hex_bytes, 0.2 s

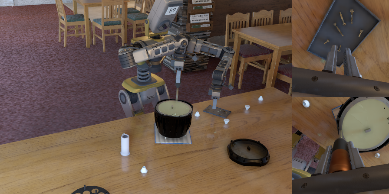R 191 703 1681, 0 100 0, -16 0 -99, 31. L 444 951 1850, 0 100 0, -23 0 -97, 14. Base. Camera 991, 1 44 90, 100 -2 0

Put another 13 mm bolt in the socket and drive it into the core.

7FD7F97C0800800800FFF800800800800800800DE9800800800
